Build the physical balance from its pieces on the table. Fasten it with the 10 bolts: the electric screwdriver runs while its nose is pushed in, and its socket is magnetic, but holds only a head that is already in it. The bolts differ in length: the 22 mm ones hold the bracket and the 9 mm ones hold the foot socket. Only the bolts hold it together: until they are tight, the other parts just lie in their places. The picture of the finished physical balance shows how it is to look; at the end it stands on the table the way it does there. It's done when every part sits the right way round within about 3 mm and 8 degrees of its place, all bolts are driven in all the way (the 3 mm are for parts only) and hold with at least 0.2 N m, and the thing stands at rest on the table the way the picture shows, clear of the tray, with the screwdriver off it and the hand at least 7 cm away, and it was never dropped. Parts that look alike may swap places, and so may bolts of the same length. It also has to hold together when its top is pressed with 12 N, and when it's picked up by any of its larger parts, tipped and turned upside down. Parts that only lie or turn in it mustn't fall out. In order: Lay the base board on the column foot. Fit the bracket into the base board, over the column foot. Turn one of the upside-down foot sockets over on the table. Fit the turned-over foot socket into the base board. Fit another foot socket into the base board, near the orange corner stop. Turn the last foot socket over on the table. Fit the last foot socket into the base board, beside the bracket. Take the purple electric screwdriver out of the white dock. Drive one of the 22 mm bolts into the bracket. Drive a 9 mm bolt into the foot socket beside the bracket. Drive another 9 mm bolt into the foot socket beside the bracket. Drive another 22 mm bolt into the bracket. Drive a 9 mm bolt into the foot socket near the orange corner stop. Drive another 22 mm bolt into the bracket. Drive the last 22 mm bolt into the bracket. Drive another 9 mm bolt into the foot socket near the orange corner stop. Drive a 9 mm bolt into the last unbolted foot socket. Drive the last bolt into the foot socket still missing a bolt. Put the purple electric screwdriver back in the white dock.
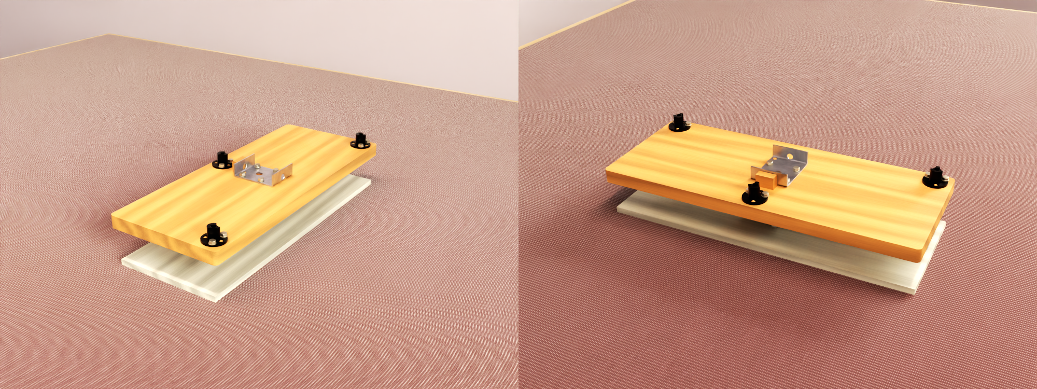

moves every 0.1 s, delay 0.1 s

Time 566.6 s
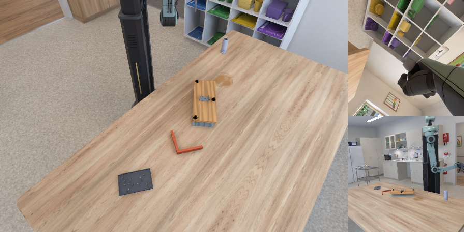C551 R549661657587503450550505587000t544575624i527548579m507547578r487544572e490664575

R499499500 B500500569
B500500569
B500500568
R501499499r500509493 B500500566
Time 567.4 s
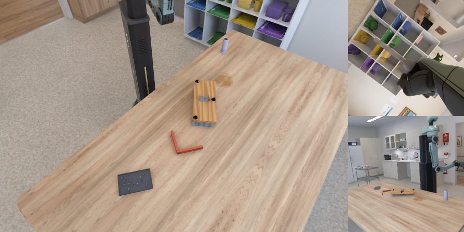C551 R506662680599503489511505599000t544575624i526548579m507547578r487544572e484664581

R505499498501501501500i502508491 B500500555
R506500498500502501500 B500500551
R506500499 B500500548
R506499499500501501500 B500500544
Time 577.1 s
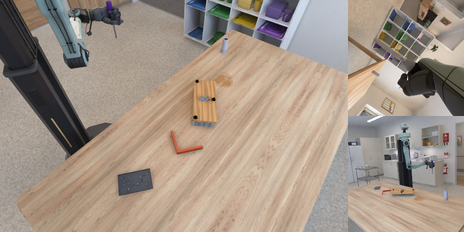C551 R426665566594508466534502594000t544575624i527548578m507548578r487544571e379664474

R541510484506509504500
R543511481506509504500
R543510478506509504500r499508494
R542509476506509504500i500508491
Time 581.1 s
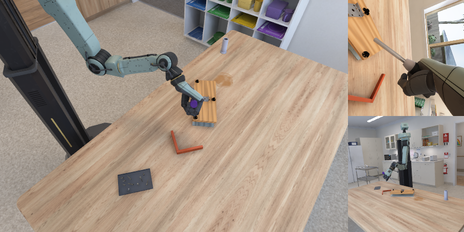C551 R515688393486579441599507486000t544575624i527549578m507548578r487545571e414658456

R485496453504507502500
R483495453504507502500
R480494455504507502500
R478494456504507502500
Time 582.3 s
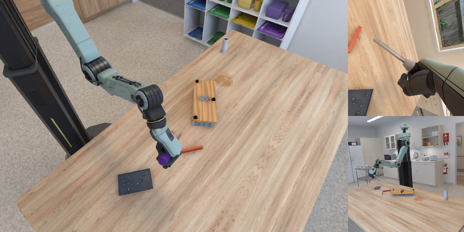C551 R484683336460585465588523458000t544575624i527549578m507548578r487545571e421646425

R468493465504506502500
R467493466504506502500
R467492468503506502500r499508494
R468492471502506502500m500508494
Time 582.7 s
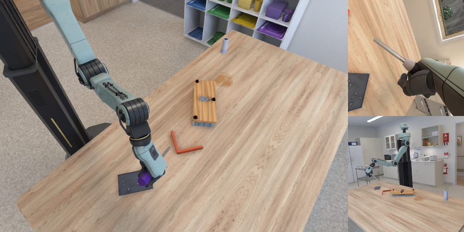C551 R470680321455585474583529452000t544575624i527549578m507548578r487545571e419640415

R469493474503506502500i502506491
R474494479502504501500
R486496489501502500500
hold
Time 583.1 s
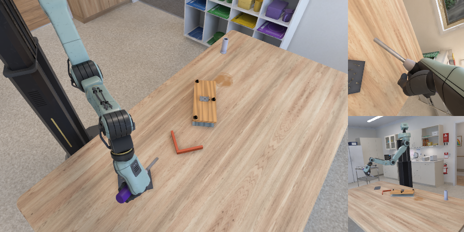C551 R459678312451585480579533448000t544575624i528548578m507548578r487545571e417636408

Ri501507492
hold
hold
R500501500i500507492
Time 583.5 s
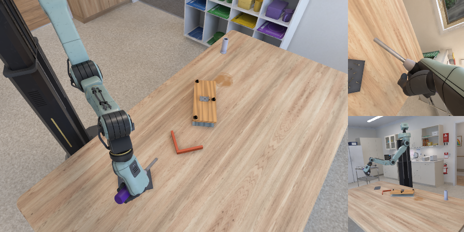C551 R459678313451585480579533448000t544575624i527549578m507548578r487545571e417636408

R500506500e499508501
R500512501500500499500m499508494e499516501
R500518501e499521501
R500523500e500525500
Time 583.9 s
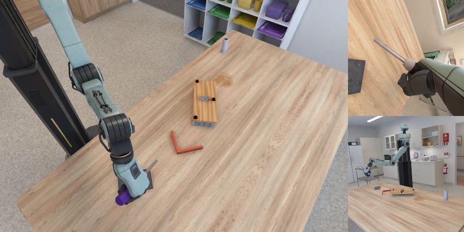C551 R459684313452585479579532447000t544575624i527549578m507548578r487545571e417642408

R500527500m500508494e500529500
R500530500e500534500
R500532500e500538499
R500532501e501542498
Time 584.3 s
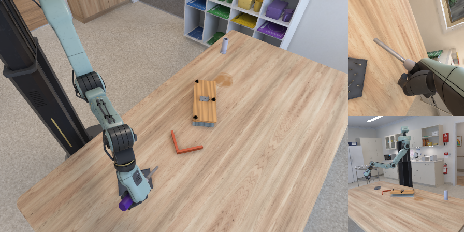C551 R459698313452585479579532447000t544575624i527549578m507548578r486545571e417653409

R500531500e502545497
R500530500m501508494e502547496
R500526499e503547495
R501521499r500508494e503545494
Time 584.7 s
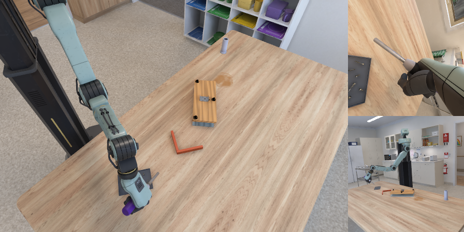C551 R459711313452585479579532447000t544575624i527549578m507548578r487545571e416664410

R501516500i502506492e504541494
R501509500e504535494
R501503500e503526494
Re503517495
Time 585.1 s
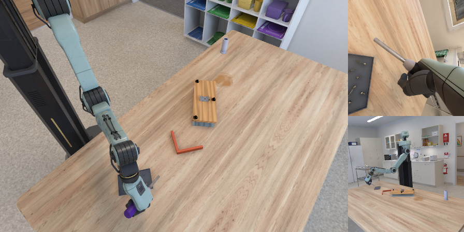C551 R459717313452585479579532447000t544575624i528549578m507548578r487545571e417673409

Rr499508494
R500499500
Ri500507491
hold
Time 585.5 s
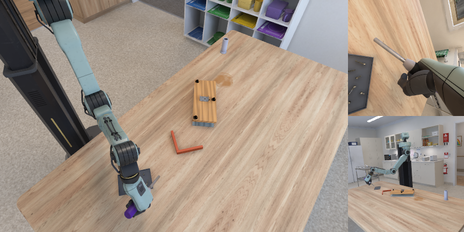C551 R459716313452585479579532448000t544575624i527549578m507548578r487545571e417675408

Rm500508493
hold
hold
hold
hold
Rr499508494
Rm499508494
hold
hold
hold
hold
hold
Rm501508494
Ri501507492
hold
hold
hold
Rm500508493
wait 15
Rm500508494
hold
Ri502506491
hold
hold
hold
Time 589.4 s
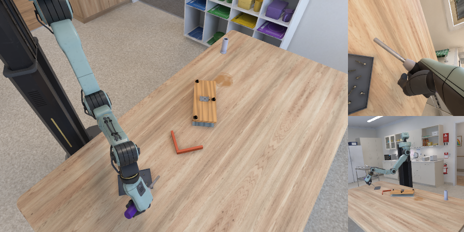C551 R459717313451585480579532448000t544575624i528548578m507548578r487545571e417675408

R500496500i501507492
R500491500r499508493e499493500
R500485500e499486501
R500480501i500507492e499480501
R499477501e499477501
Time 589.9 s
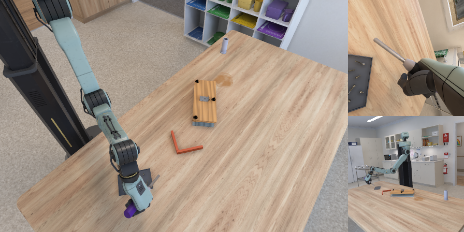C551 R459712312452585479579532447000t544575624i527549578m507548578r487545571e417670408

R500473501e499473501
R500469500e499469501
R500466500e499464501
R500464500e499459502
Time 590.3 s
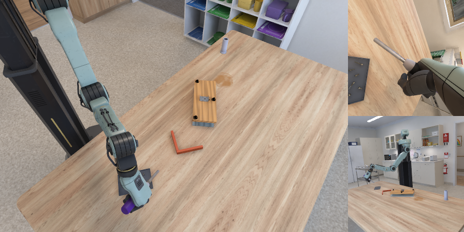C551 R459700312451585480579532448000t544575624i527549578m507548578r487545571e417659407

R500463501e498455503
R500463501r499508494e497451505
R500465501e496447506
R499467501e495445508
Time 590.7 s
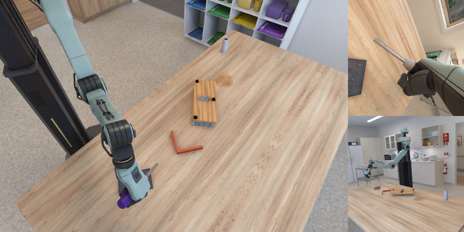C551 R459684312451585480579533448000t544575624i527549578m507548578r487545571e418647406

R499469501e494444509
R499472501e494444510
R500477501e493447511
R500481502m500508493e493451512
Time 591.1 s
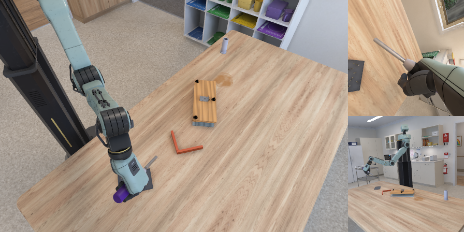C551 R459671312451585481579533448000t544575624i527549578m507548578r487545571e419636405

R500486502i501507492e493457512
R499492502e493464511
R499497501e494472510
Re495480508
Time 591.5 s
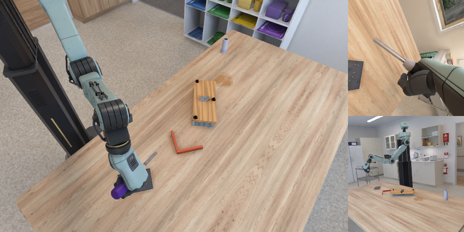C551 R459666312451585480579533448000t544575624i527549578m507548578r487545571e418628407

Re496488506
hold
hold
hold
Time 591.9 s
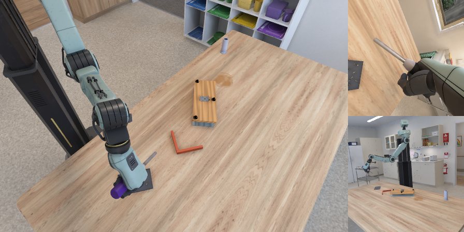C551 R459667313451585480579532447000t544575624i527549578m507548578r487545571e417625408

Rm500508494
R497503502501501495500
R491512503503504488500
R487519505505506484500
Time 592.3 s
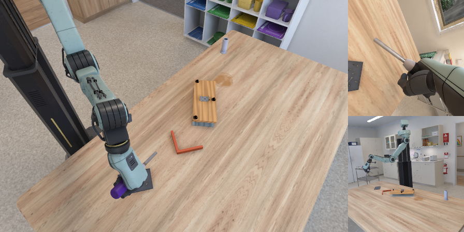C551 R459669313456588481579529447000t544575624i527549578m507548578r487545571e414627409

R488520506507507483500i502506492
R490522507507507483500
R492523508507507483500
R493523508507507483500
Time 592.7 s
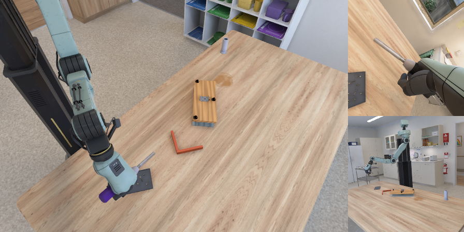C551 R455679316477597494579515440000t544575624i528549578m507548578r487545571e405633412

R493523508508507484500
R494523509509508484500i501507492r500508494
R496522511509508485500
R498521513508508485500i500507492
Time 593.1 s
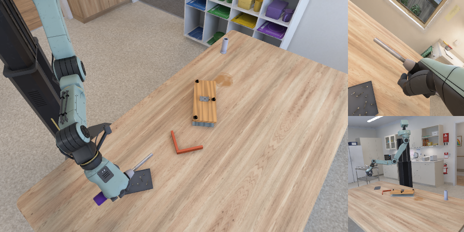C551 R453689321501600509574505433000t544575624i528549578m507548578r487545571e398636414

R499520515509508485500
R500519515510508486500
R501519515510508486500r499508494
R502519515510508486500
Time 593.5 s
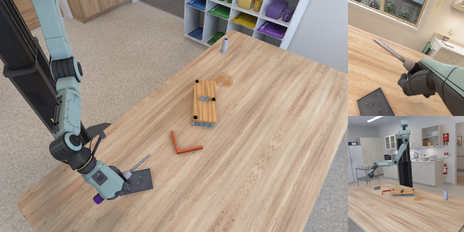C551 R454698327524595522565501424000t544575624i527549578m507548578r487545571e394639418

R503518516510508487500
R505515517510508487500
R506514518511508487500
R507514519511507487500
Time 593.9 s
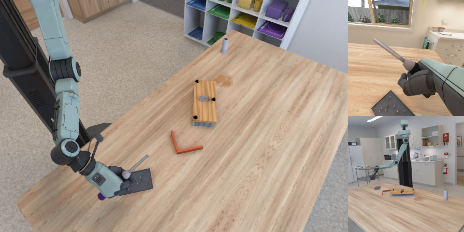C551 R457706335546583533556502417000t544575624i527549578m507548578r487545571e391641422

R508513518511507488500
R509512519512508488500
R510509519512508488500
R511507520512508488500
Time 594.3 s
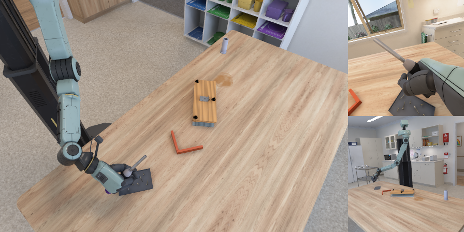C551 R462711344564565540547508412000t544575624i527549578m507548578r487545571e390643425

R511506520512507488500
R511505520513507489500
R512501518513507489500
R512499518513507489500
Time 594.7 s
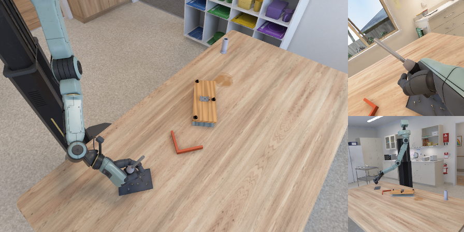C551 R467712352579544543539519410000t544575624i527549578m507548578r487545571e390645429

R513499519513507489500
R514497519513507489500
R513495518513507490500
R513494516513507490500
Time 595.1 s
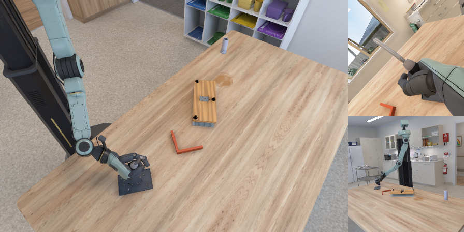C551 R474710360589521541534532411000t544575624i527549578m507548578r487545571e390647435

R514494516514506489500
R514494515514506489500r499508494
R513494514514506490500
R512494514514506490500
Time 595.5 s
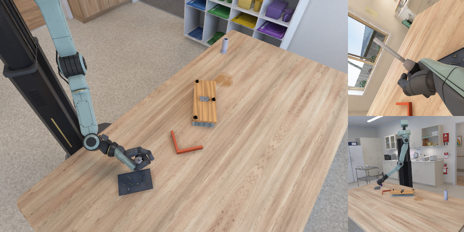C551 R480707367594497534532545417000t544575624i527549578m507548578r487545571e391649441

R511495512514506490500
R511496511514506490500
R511494510514506490500
R510492508514506490500
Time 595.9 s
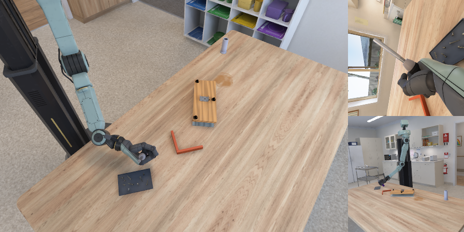C551 R485703371594476522533558425000t544575624i527549578m507548578r487545571e392650445

R510491508514506490500
R509491506514505490500m501508493
R507489504515505490500
R506488502515505490500
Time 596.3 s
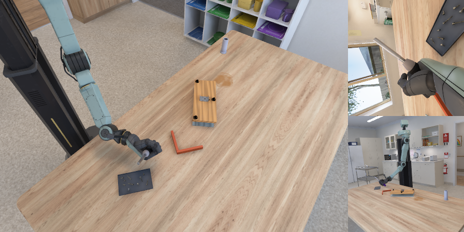C551 R489699373590457507537568437000t544575624i527549578m507548578r487545571e392651449

R505488502514505490500
R505487500514505490500i501506491
R504487500515505490500
R503487498515505490500m500508494
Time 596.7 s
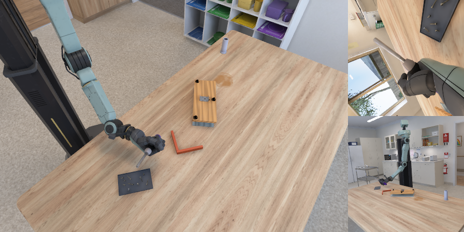C551 R491693373582444489544575450000t544575624i527549578m508548578r487545571e391652454

R502487496514504490500
R500487494514504490500i501507492
R499487493515505490500
R498487493515505490500
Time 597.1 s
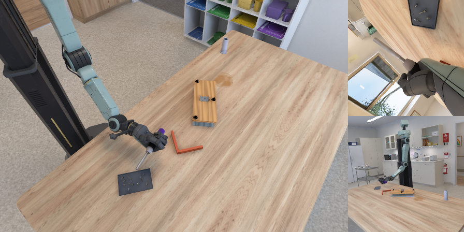C551 R490687370571436470553577464000t544575624i527549578m507548578r487545571e390652457

R497488491514504490500
R495489489514504490500m499508494
R494490487515504490500
R493490486515504489500
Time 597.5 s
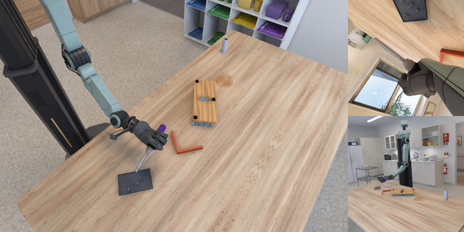C551 R488682365558435451564574478000t544575624i527549578m507548578r487545571e388652459

R492490486514505489500
R491491485514505489500
R490493484515504489500
R488495483515504489500
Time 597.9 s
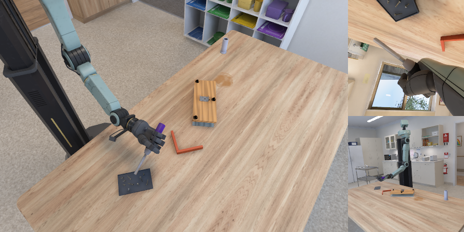C551 R484679357543439433575566489000t544575624i527549578m507548578r487545571e388653460

R487496483515505489500m500508493
R486498482514505489500
R486499481514505488500
R485500481515505488500
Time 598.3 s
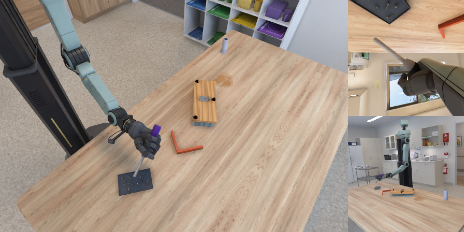C551 R477678349529450419585553497000t544575624i527549578m507548578r487545571e387653459

R484501481515505489500m501508494
R483503480514504488500
R482504480514504488500
R481506480515505488500
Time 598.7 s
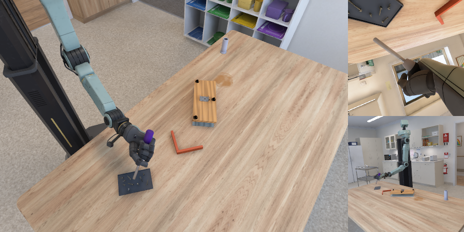C551 R470680339515465408593537501000t544575624i527549578m507548578r487545571e388652458

R480508481515505488500
R479510482514505488500
R479511482514505488500
R480512482514505488500
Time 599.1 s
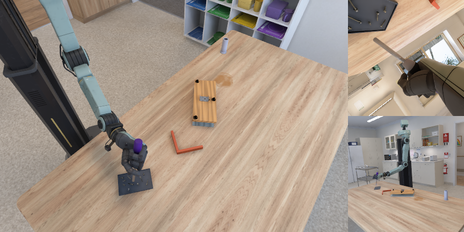C551 R461685331504484401598519501000t544575624i527549578m507548578r487545571e388652455

R480514483514505488500m500508494
R483517486512505490500
R489518491507503494500
R495513496503501498500
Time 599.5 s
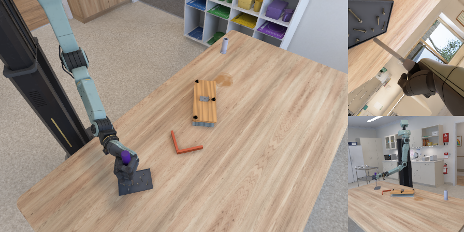C551 R452693323496502400600503496000t544575624i527549578m507548578r487545571e389651451

Rm499508493
R500501501
Ri500507492
R500500501502500499500
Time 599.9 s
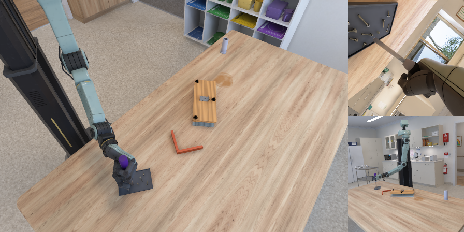C551 R452696323496502400600503496000t544575624i527549578m507548578r487545571e389651451

hold
hold
Rm500508494
Ri501507492
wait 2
Rm501508494
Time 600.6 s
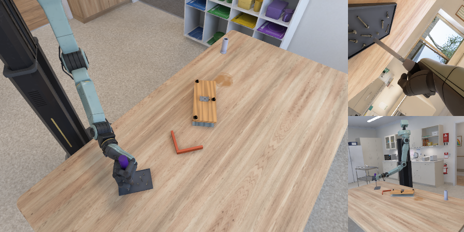C551 R452696323496503400600502496000t544575624i527549578m507548578r487545571e389651451

hold
hold
hold
hold
hold
hold
hold
Rm500508493
Ri501507492
hold
hold
hold
hold
Rm499508494
hold
hold
hold
hold
hold
hold
Rm500508493
hold
hold
Rm501508494
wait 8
R500501501m500508493
R500504502500501500500
R499506502
R499506501m499508494
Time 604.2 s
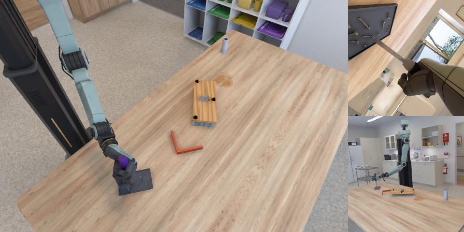C551 R451697323495503400600502495000t544575624i527549578m507548578r487545571e389651450

R499504499501499500500
R501502498501495500500
R502502498500492500500
R503502498500490500500
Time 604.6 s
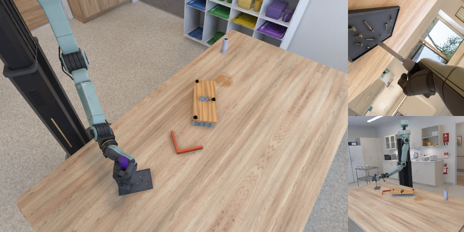C551 R452698323500503400600502500000t544575624i527549578m506548578r487545571e389651449

R504501498500488500500
R505501498500485500500
R506502499500483500500m501508494
R506502499500482500500
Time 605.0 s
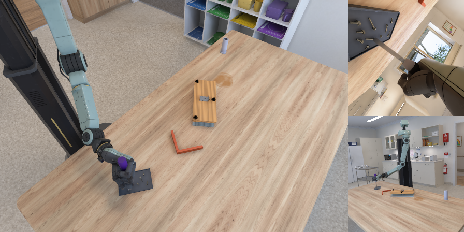C551 R455698322519504402598501519000t544575624i527549578m506548578r487545571e389650442

R507502499499481500500
R507502500499481501500
R506501500500481501500
R506501501500481500500m500508493
